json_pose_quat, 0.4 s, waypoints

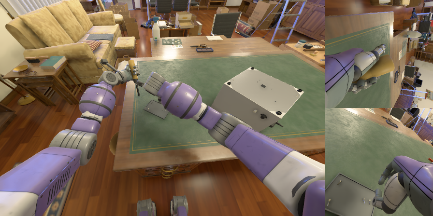R 563 -51 89, 0 4 -100, 79 -61 -2, 4, tips 18 33 107, 18 61 108, 7 43 74, -10 40 66. L 743 64 200, 50 -85 19, -61 -19 77, 0, tips 66 -95 79, 21 -31 78, 5 -27 63, -11 -27 54. Base. Head -5 53. Camera 161 -7 547, 61 -5 -79, -9 -100 0
{"right": {"position": [0.563, -0.051, 0.089], "rotation": [0.018, -0.897, -0.442, -0.011], "gripper": 0.004, "thumb": [0.018, 0.033, 0.107], "index": [0.018, 0.061, 0.108], "middle": [0.007, 0.043, 0.074], "ring": [-0.010, 0.040, 0.066]}, "left": {"position": [0.743, 0.064, 0.200], "rotation": [0.636, 0.634, -0.044, 0.437], "gripper": 0.000, "thumb": [0.066, -0.095, 0.079], "index": [0.021, -0.031, 0.078], "middle": [0.005, -0.027, 0.063], "ring": [-0.011, -0.027, 0.054]}, "base": [0.000, 0.000, 0.000], "head": [-0.088, 0.917]}

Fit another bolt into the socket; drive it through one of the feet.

{"right": {"position": [0.542, -0.052, 0.035], "rotation": [0.002, -0.948, -0.318, 0.002], "gripper": 0.005, "middle": [0.007, 0.044, 0.074]}, "left": {"position": [0.763, 0.074, 0.160], "rotation": [0.649, 0.657, 0.013, 0.382], "thumb": [0.064, -0.095, 0.080], "index": [0.021, -0.032, 0.073], "middle": [0.005, -0.029, 0.061], "ring": [-0.011, -0.029, 0.051]}}
